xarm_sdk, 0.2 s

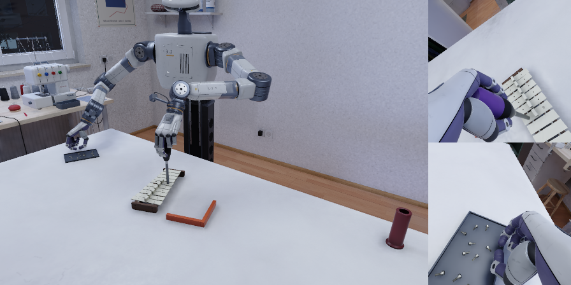R 482 -373 16, 22 23 -95, 72 -69 0, 0, tips 17 36 106, 19 58 108, 7 44 74, -10 40 66, -21 39 60. L 625 192 167, -3 0 -100, -100 -1 3, 27, tips 14 -22 124, 24 -65 125, 6 -65 125, -10 -44 56, -22 -42 51. Base. Camera 1510 714 617, -87 -33 -38, -36 93 1
right.set_servo_cartesian([481.5, -373.0, 16.5, 179.8, -18.5, 46.4])
right.set_gripper_position(0)
right.move_thumb(17.2, 36.0, 106.1)
right.move_index(18.6, 57.7, 107.8)
right.move_middle(6.5, 43.8, 73.8)
right.move_ring(-9.6, 40.1, 66.3)
right.move_little(-21.5, 39.1, 59.9)
left.set_servo_cartesian([625.0, 192.0, 166.9, 178.0, -0.2, -89.1])
left.set_gripper_position(243)
left.move_thumb(14.4, -22.5, 123.8)
left.move_index(24.0, -64.7, 125.4)
left.move_middle(5.7, -65.1, 125.3)
left.move_ring(-10.1, -43.6, 56.2)
left.move_little(-21.6, -41.8, 50.6)
base.move(0.0, 0.0, 0.0)

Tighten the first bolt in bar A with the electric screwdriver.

right.set_servo_cartesian([481.3, -373.0, 16.5, 179.8, -18.5, 46.4])
right.move_thumb(17.3, 36.6, 106.2)
right.move_index(18.5, 57.2, 107.7)
right.move_middle(6.5, 43.5, 73.3)
right.move_ring(-9.6, 40.1, 66.4)
right.move_little(-21.4, 39.4, 59.7)
left.set_servo_cartesian([625.0, 191.9, 169.4, 178.2, -0.4, -87.8])
left.set_gripper_position(110)
left.move_thumb(15.1, -57.4, 110.8)
left.move_index(20.9, -48.4, 119.5)
left.move_middle(5.8, -50.5, 118.2)
left.move_ring(-10.1, -43.5, 55.9)
left.move_little(-21.2, -41.6, 51.2)
base.move(0.0, 0.2, 0.0)
